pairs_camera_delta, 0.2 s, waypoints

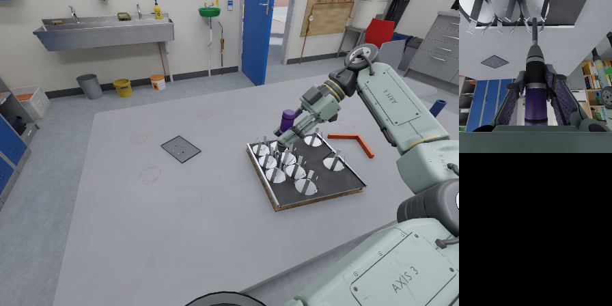R 151 -51 562, -69 64 34, 24 64 -73, 32. Base. Camera 538, 0 -74 -67

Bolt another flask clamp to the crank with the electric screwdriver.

position x=-11 y=-30 z=-21 rotation rx=+0.1 ry=+0.5 rz=+0.5 grip=-12 | base forward=+0 left=+0 turn_left=+0.0
